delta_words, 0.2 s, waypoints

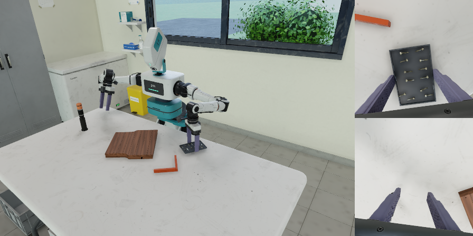R -579 731 1732, -22 94 -27, 78 0 -63, 66. L 60 846 1342, -1 100 1, -38 -1 93, 96. Base. Camera 875, -2 44 90, 100 4 0

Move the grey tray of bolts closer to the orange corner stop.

R away 1 ccw 1 L left 1 down 14 ccw 1 close 17 B500500500
